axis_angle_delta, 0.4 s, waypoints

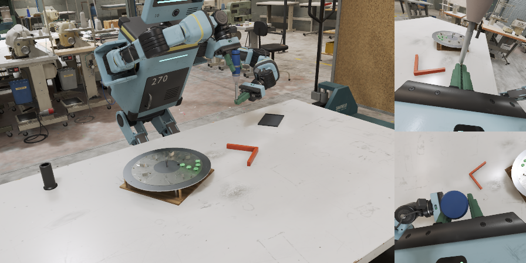R 522 48 310, 50 0 -87, 0 -100 0, 34. L 520 60 160, -1 -96 -26, -100 1 0, 2. Base. Camera 1489 -1026 645, -69 60 -39, 67 74 -6

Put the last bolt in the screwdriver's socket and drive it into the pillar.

right position: -0.1 0.0 -0.3; gripper: 0.0
left position: 0.0 0.0 0.1; gripper: 0.0
base: 0.0 0.0 0.0
